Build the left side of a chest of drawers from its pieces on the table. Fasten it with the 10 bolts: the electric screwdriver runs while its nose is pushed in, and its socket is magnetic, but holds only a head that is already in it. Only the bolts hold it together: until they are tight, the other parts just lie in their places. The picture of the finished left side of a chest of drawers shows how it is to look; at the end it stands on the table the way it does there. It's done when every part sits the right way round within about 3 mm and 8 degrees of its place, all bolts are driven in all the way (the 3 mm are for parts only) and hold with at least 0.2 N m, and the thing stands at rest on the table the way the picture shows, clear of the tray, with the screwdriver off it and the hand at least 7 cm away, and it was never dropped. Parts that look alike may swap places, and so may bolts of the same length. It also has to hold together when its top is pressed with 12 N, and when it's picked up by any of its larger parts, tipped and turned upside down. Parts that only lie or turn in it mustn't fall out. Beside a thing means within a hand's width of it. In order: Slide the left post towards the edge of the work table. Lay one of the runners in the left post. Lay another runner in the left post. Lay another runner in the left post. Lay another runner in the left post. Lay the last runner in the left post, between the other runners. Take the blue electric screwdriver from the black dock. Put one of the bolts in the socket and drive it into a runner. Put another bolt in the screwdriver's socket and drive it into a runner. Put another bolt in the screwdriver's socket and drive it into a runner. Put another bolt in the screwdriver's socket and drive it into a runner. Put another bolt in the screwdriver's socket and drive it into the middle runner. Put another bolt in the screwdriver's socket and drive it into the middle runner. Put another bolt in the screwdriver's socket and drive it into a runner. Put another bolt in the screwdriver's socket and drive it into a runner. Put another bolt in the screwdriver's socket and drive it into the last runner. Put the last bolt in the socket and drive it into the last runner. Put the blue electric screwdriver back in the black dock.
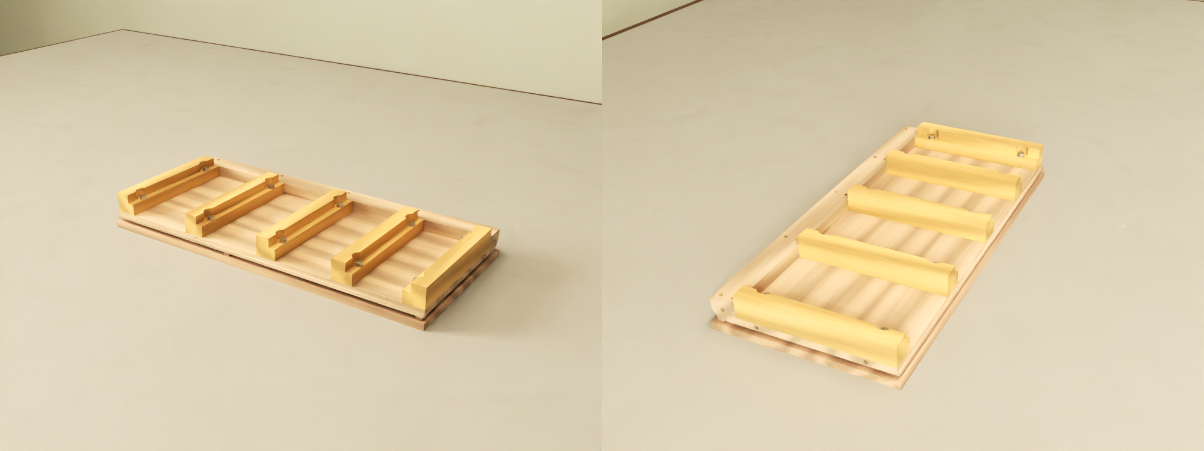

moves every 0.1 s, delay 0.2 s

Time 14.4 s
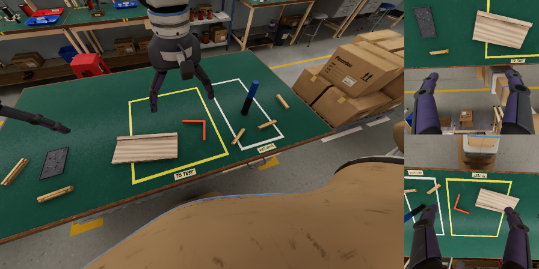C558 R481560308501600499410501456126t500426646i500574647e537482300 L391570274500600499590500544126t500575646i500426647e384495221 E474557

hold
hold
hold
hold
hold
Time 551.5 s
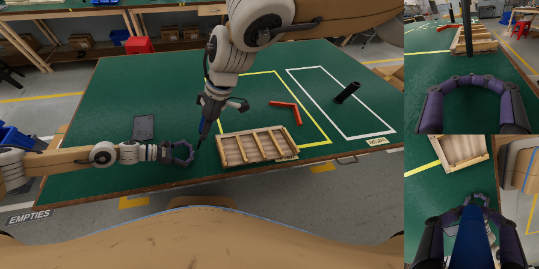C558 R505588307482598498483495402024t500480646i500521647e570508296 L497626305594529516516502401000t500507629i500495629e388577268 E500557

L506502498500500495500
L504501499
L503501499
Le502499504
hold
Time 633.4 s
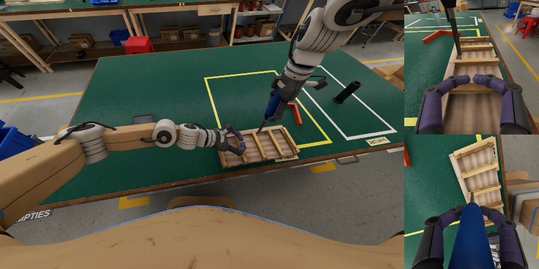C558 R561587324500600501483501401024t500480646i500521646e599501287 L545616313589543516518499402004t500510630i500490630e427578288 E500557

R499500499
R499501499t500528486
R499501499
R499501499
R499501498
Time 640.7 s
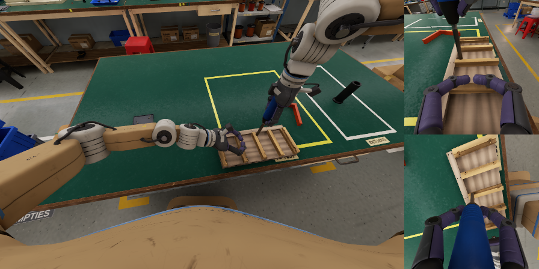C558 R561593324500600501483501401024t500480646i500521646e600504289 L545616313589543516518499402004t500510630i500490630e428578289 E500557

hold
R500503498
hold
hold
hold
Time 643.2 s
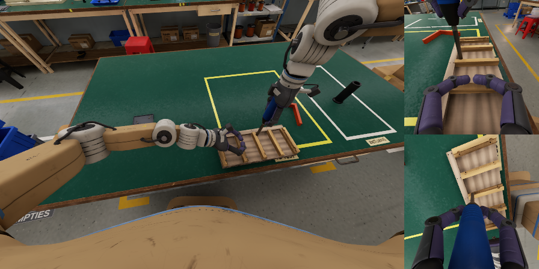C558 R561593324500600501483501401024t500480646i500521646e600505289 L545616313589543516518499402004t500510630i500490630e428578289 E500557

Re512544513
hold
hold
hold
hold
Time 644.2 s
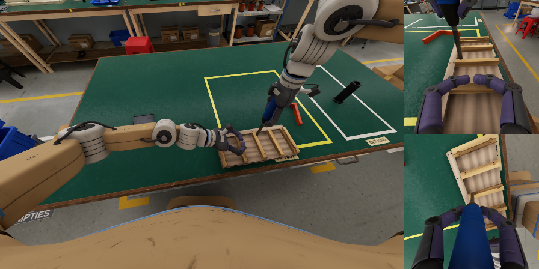C558 R561593324500600501483501402024t500480646i500521646e603515292 L545616313589543516518499402004t500510630i500490630e428578289 E500557

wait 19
R501503499500500501500 L499498499
R504503499499500504500 L497496499
R508503500499500507500e516503493 L494494500500500501500e495493504
R513503501498500511500e523502488 L486492501
R516503501498500514500e528504484 L477491502500501502500
R517504501498500515500e528507483 L467491504500502503500
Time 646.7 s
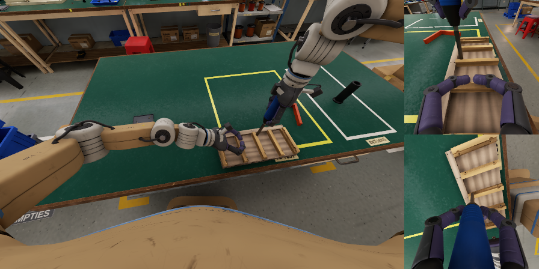C558 R563593324493600500483498401024t500480646i500521646e609515289 L543615313589543516518499402004t500510630i500490630e424576290 E500557

R517505501497500515500 L458492505500503504500
R515505501497500514500 L452493507499503505500
R513504501498500512500 L448495508499503505500e463477498
R508500500499500507500 L447496508499504505500
R503495499500500503500 L446495509499504506500
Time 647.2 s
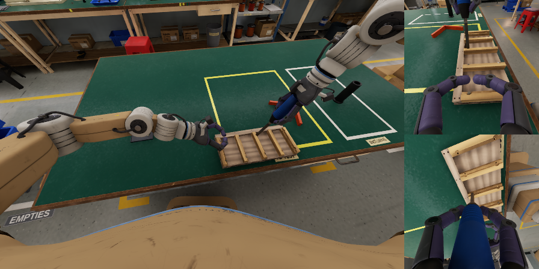C558 R571594326466594494485489402024t500480646i500521646e621520281 L522611316586550513515500401004t500510630i500490630e406567289 E500557

R500491498 L447496509499505509500
R499487498 L449496508500507512500
R496485498500500497500 L449496506501510518500
R494485498500500496500e490485504 L449496504501512524500e502456512
R496486499501500497500 L447496502502515530500
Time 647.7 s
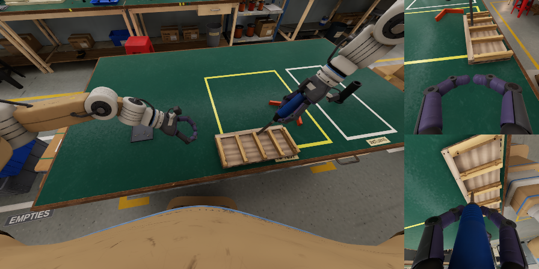C558 R573591326462592494485488402024t500480646i500521647e622518280 L493610320577564505506501400004t500510630i500490630e392553287 E500557

R498488498e494489500 L448496499503518533500
R495488497500500499500 L450496499506520535500
R490486495 L452496500509523534500t500501500e531458514
R481487494500500499500 L456498501510528529500e529461510
R473489492500500498500 L460502503509534523500t500501500i500499500
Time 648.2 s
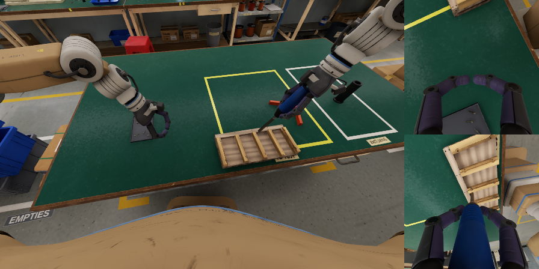C558 R570584325466594495485489402024t500480646i500521647e619511280 L465610321531595495473504404004t500510630i500490630e400529293 E500557

R467492489500500498500 L465506505507540515500t500501500
R464493488501500498500 L471507506504545509500t500502500i500498500e505492500
R463494488501500498500 L475508507502549504500
R464495489500500498500 L479508506501551502500i500498500
R464495490500500498500 L482508506501551501500e498497499
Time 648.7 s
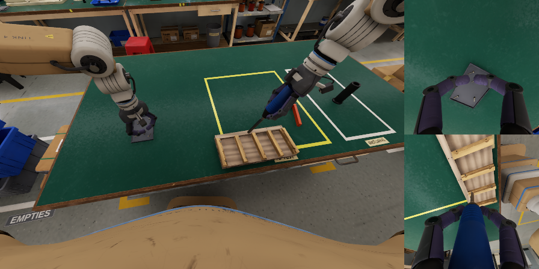C558 R554581320470595495484490402024t500480646i500521647e613509284 L445614323500600500415500447007t500513630i500489631e404522294 E500557

R464496489501500497500 L484507505500551500500
R465495489 L486506505500551500500
R466495489500500498500 L487505505501549500500e498504499
R465495489500500498500e468494509 L490504504501545500500
R465494488501500498500 L492503502500537500500e497507501
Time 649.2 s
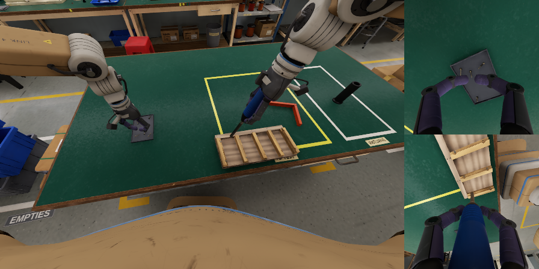C558 R535580315474597496483492402024t500480646i500521647e599507290 L435618327501600500408501539009t500513630i500487631e402521293 E500557

R465493488501500498500 L495501501500526500500
R465495488500500498500 L496502499500516500500
R466496489500500498500 L499500499501508500500
R470497491501500498500
R474501491
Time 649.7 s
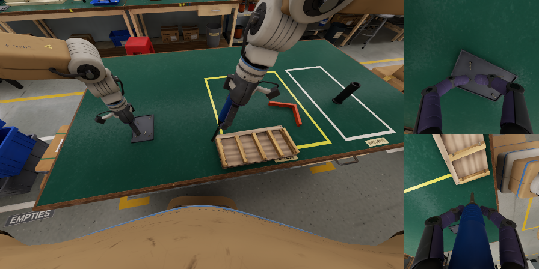C558 R516579310479598497483493402024t500480646i500521647e580504294 L432621328501600500440501580009t500513630i500487631e401523293 E500557

R480505492501500499500
R490510495
R496514497
R500516498
R500513499
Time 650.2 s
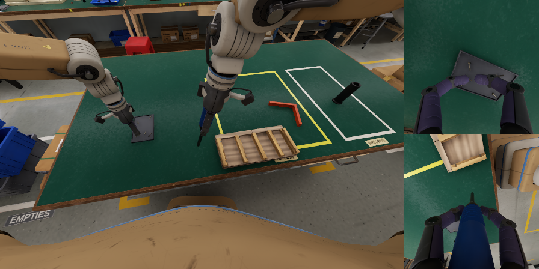C558 R505583307482598498483495402024t500480646i500521647e570506295 L432621328501600500440501580009t500513630i500487631e401523293 E500557

R501509499
R501505499
hold
hold
hold
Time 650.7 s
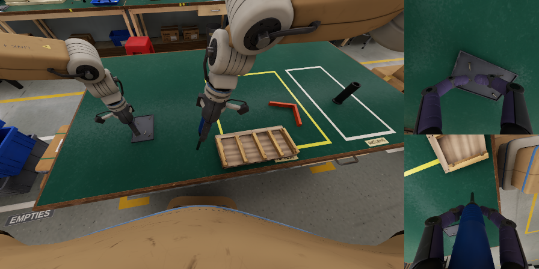C558 R504589306481598498483495402024t500480646i500521647e570509296 L432621328501600500440501580009t500513630i500487631e401523293 E500557

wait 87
L500499498
L500502497499500500500
L500506496498500499500
L499511496497500498500
L499514496496499498500
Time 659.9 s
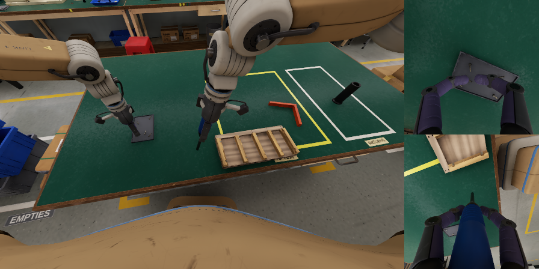C558 R504589307481598498483495402024t500480646i500521647e570509296 L432623327502600499440502580009t500513630i500487631e401524293 E500557

L500513496
L500510497499500499500
L500505498
L501502499
hold
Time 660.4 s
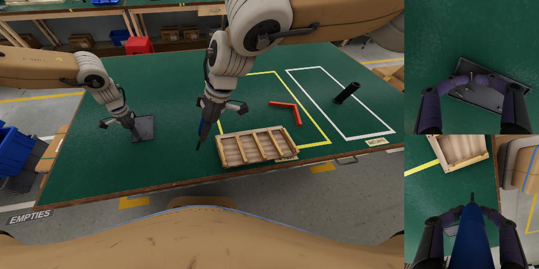C558 R504589306481598498483495402024t500480646i500521647e570509296 L431629326505600494440507580009t500513630i500487631e401529294 E500557

L501498499
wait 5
L501499499
L501501499
L501501498
L501502498t500499500i500501500
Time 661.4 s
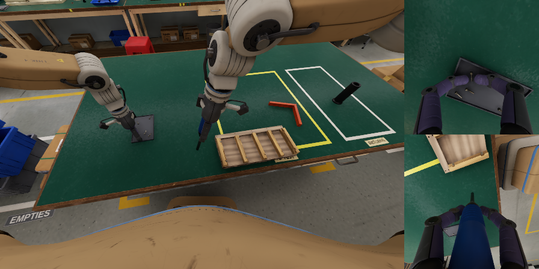C558 R504589307481598498483495402024t500480646i500521647e570509296 L431630326505600495440507580009t500513630i500487631e401530294 E500557

Lt500499500i500502499
Lt500497499i500505497
L501501498i500505497
Lt500498500i500504498
Li500502500
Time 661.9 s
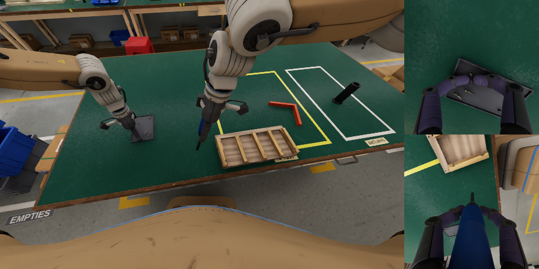C558 R504589307481598498483495402024t500480646i500521647e570509296 L431630326505600495440507580003t500510628i500490629e401530294 E500557

Lt500499501i500502500
Lt500499501i500502500
Lt500499501
L501501498t500499501i500502500
hold
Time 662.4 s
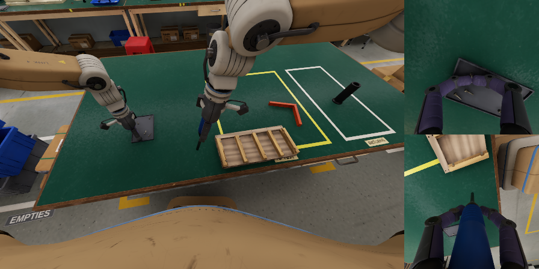C558 R504589307481598498483495402024t500480646i500521647e570509296 L431631326505600495440507580000t500508627i500493628e402530294 E500557

Lt500499501i500503499
hold
hold
L501502497
hold
L501501497
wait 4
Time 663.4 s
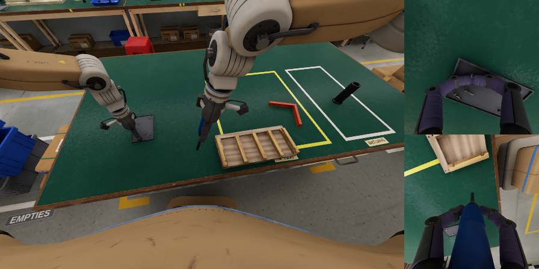C558 R504589307481598498483495402024t500480646i500521647e570509297 L431631327505600495440507580000t500508628i500493629e401530294 E500557

hold
Le492532497
hold
Lt500498500
L500500498i500504498
L500498498
L499495498t500499500
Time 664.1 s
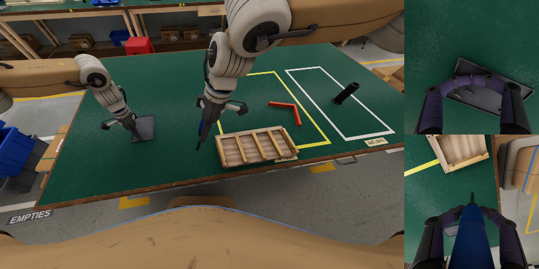C558 R504590307481598498483495402024t500480646i500521647e570510297 L431631327505600495440507580000t500507628i500493629e399538293 E500557

L499493498
L501491498503500502500t500498499
L502490497505500504500e500491500
L502492498504496504500
L501496499502491502500e503495502
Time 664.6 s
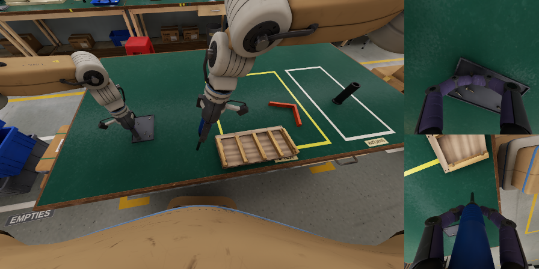C558 R504590307481598498483495402024t500480646i500521647e570509296 L431628326502600499440502580000t500507628i500493629e398535292 E500557

L501498499500485500500
L500498499500480500500
L501498499500478500500i500504498
L501499498500478500500e503500502
L501499499500478500500
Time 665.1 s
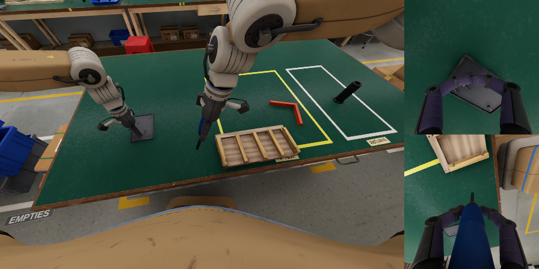C558 R504588306481598498483495402024t500480646i500521647e570508296 L431625326500600500419500558000t500507628i500493629e398533292 E500557

L501498499500478500500e504498502
L501499498500482500500
L501498499500487500500
L501499499500493500500
hold
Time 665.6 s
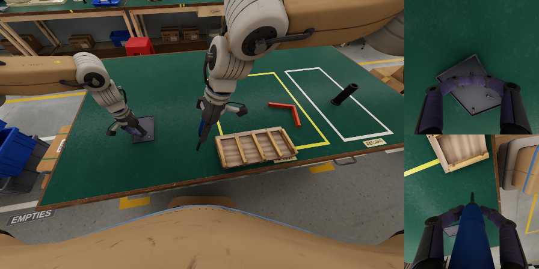C558 R504591307481598498483495402024t500480646i500521647e570511297 L432629326500600500403500526000t500507629i500493629e398536293 E500557

L501498499
hold
hold
hold
Rt500527487
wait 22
L501498498500499500500
R502497499 L502498498500497500500
L504498497500496500500
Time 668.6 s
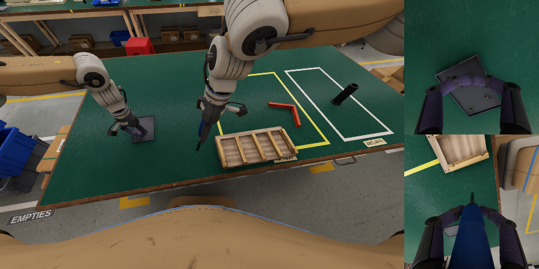C558 R504591307481598498483495402024t500480646i500521647e570510297 L432629326500600500403500524000t500507629i500493629e398536292 E500557

R502496499 L508498495500492500500e505498503
L510499494500488501500
L512498492500486501500e507499504
R501496499e498499500 L513498491500484500500
L514498491500482500500
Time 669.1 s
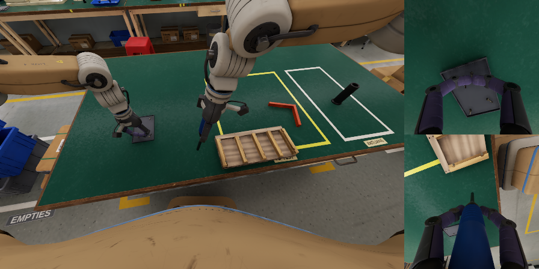C558 R505589307481598498483495402024t500480646i500521647e570509296 L436627324500600500400500506000t500507629i500493629e400533293 E500557

L515497492500482500500
L514500491500482500500e508501504
L514498492500483500500
L514497491500483500500
L514497490500482500500
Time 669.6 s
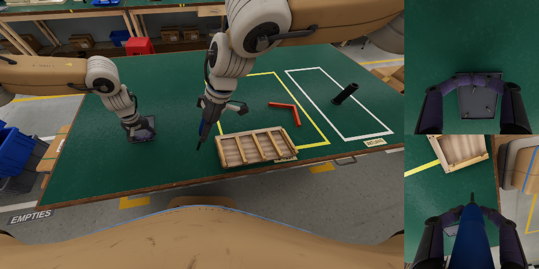C558 R505590307481598498483495402024t500480646i500521647e570510297 L443628320499600500404500473000t500507629i500493629e403534295 E500557

L514498491500482500500e508499503
Re498500500 L514498491500482500500e510495504
L513498491500482500500
L514498491500483499500
L514500490500482500500
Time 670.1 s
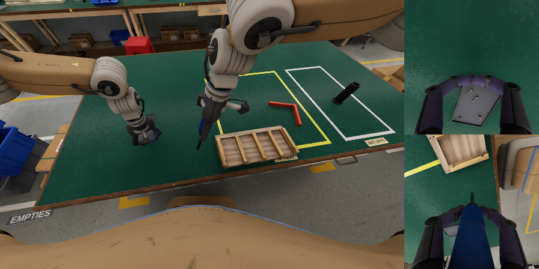C558 R505590307481598498483495402024t500480646i500521647e570510297 L451628316499600500418500442000t500507629i500493629e407534297 E500557

L514498492500483500500
L515498492500483500500e512497504
L514498491500482500500e513493504
L513498491500482500500
L514498492500482500500
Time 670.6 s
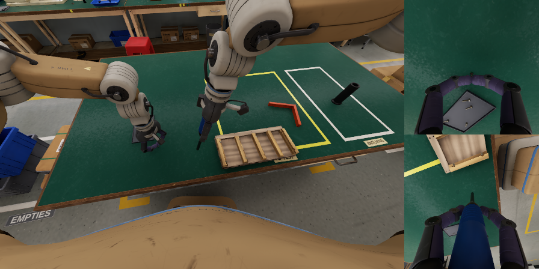C558 R505590307481598498483495402024t500480646i500521647e570510297 L458627312499600500442500419000t500507629i500493629e412534299 E500557

L514499491500483499500
L514498491500484499500
L514498493500485497500
L513498494500487494500
L512499495501490490500
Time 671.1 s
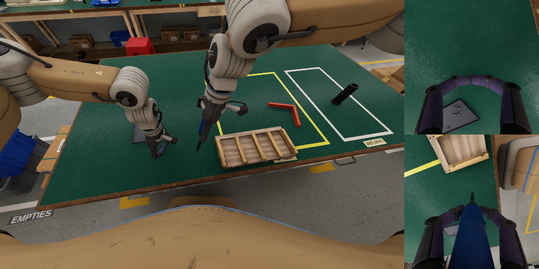C558 R505590307481598498483495402024t500480646i500521647e570510297 L466628308501600500471500404000t500507629i500493629e416536300 E500557

L511499496502493488500
L511499497502495486500
L511499498502496485500
L511500498501496484500
L511500498501496484500
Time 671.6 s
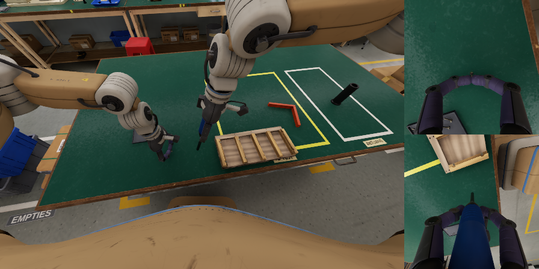C558 R505590307481598498483495402024t500480646i500521647e570510297 L473628307524597504485508401000t500507628i500493629e405542296 E500557

L512500498501496484500
L512500498501496484500t500497499
L511500498501496485500
L512500498501496484500
L512500498500496483500i500504498
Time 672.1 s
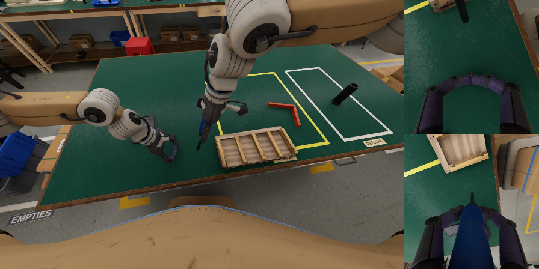C558 R505590307481598498483495402024t500480646i500521647e570510297 L479628307550586508496512401000t500507629i500493629e393551288 E500557

L512500497500496484500
L512500497500496484500
L512500497500497483500i500505498
L512500498500497483500
L512501498499497484500
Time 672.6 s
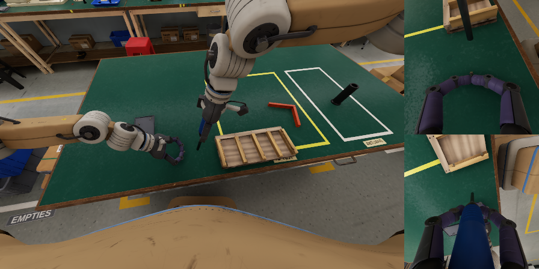C558 R505590307481598498483495402024t500480646i500521647e570510297 L486628306573568512506511401000t500507629i500493630e386562278 E500557

L513501497499497484500
L513501497499497484500e502518491
L513501498499498484500
L513501498499498484500
L512501498499498484500
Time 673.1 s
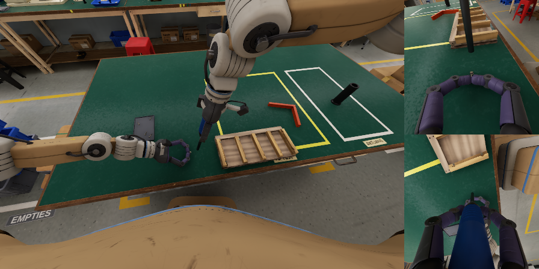C558 R505590307481598498483495402024t500480646i500521647e570510297 L493628306589544515513506401000t500507629i500494630e386571272 E500557

L511502498499498485500
L509502499499499488500
L508501499499499491500
L506501499500499494500t500497498
L504501499
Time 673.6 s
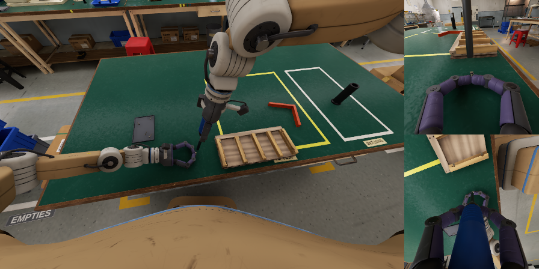C558 R505590307481598498483495402024t500480646i500521647e570510297 L498629306596522516517499401000t500507629i500494630e391581268 E500557

L502501499
L502499499
hold
hold
hold
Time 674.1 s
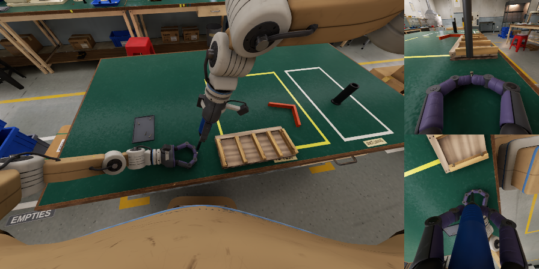C558 R505590307481598498483495402024t500480646i500521647e570510297 L499629306597519517517499401000t500507629i500494630e392582268 E500557

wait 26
Rt500527486
hold
hold
R502500499
R502503498
R501508498
R500512497
R500510498
R501505498
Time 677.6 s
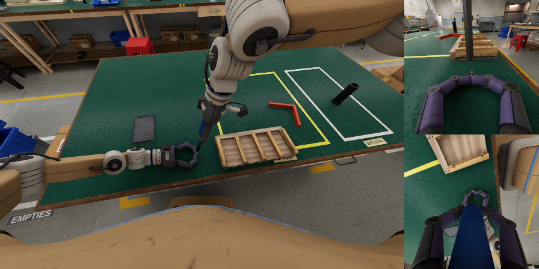C558 R505593307481598498483495402024t500480646i500521647e570512298 L499629306597519517517499401000t500507629i500494630e392582268 E500557

R501502498
R501501499
hold
R500499499
hold
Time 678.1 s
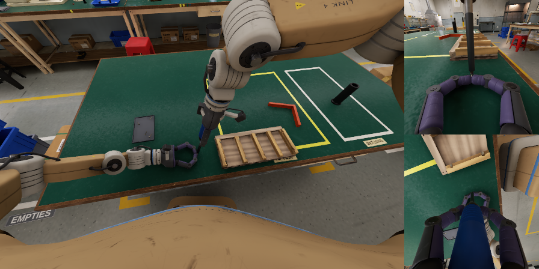C558 R505597307481598498483495402024t500480646i500521647e570514298 L499629306597519517517499401000t500507629i500494630e392582268 E500557

R501499499
R501499499
R501500499
R501501498
R500502498
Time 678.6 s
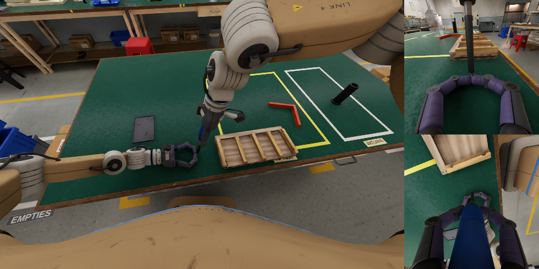C558 R504597307481598498483495402024t500480646i500521646e569514299 L499629306597519517517499401000t500507629i500494630e392582268 E500557

R500503499
R500504499
R500504498
R500505498
hold
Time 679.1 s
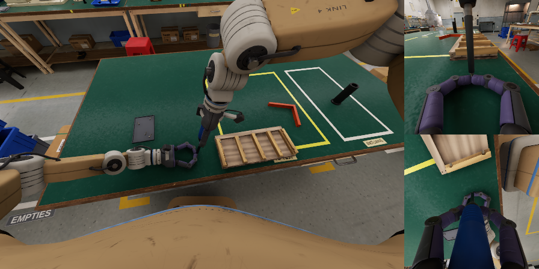C558 R504598307481598498483494402024t500480646i500521646e569515299 L499629306597519517517500401000t500507629i500494630e392582268 E500557

hold
hold
hold
R501500499
R502496499
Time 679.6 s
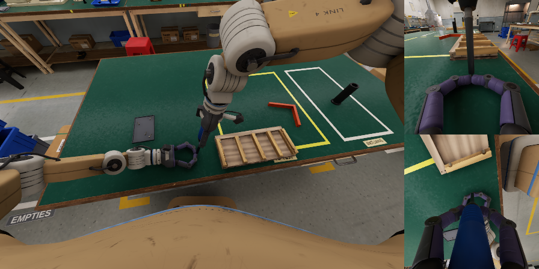C558 R504599307481598498483495402024t500480646i500521646e569515299 L499629306597519517517499401000t500507629i500493630e392582268 E500557

R503493498
R503491498
R503487498 Li500505497
R503485499
R502485500
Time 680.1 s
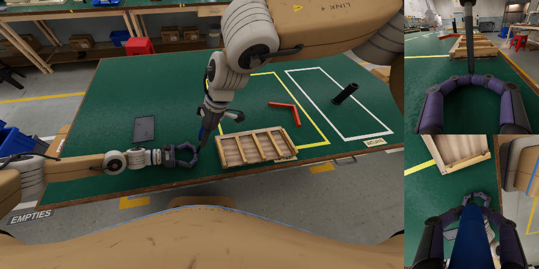C558 R505596306481598498483495402024t500480646i500521647e570513298 L499629305597519517517499401000t500507629i500493630e392582268 E500557

R500485500 Lt500498499
R499489500 Li500504498
R502500499
hold
Lt500497499
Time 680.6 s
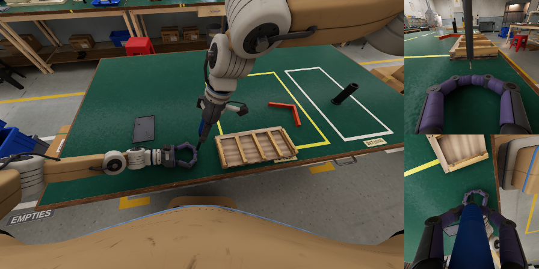C558 R504590307481598498483495402024t500480646i500521647e570511297 L499629306597519517517499401000t500506629i500495629e392582268 E500557

hold
hold
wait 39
R501496498
R502493498 L500498499
R507490498 L500496499i500504498
